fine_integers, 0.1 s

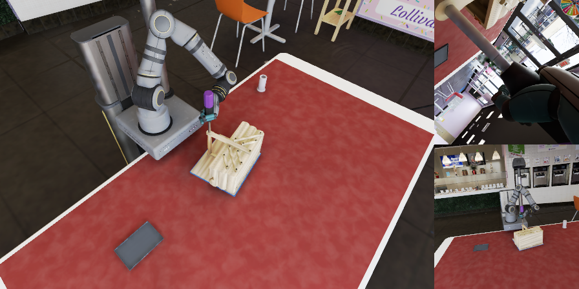R 271 53 260, -34 -93 -10, 94 -34 -7, 0, tips 30 55 85, 16 29 61, 5 28 60. Base. Camera 761 -390 946, -40 46 -79, 74 67 1
27105,5302,26007,15261,11441,-14482,0,3050,5516,8503,1639,2862,6122,457,2780,6037,0,0,0

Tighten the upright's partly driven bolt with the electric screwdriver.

27085,5348,26164,15256,11429,-14483,0,2854,6180,8159,1805,3663,4319,485,3779,4641,24,-12,0
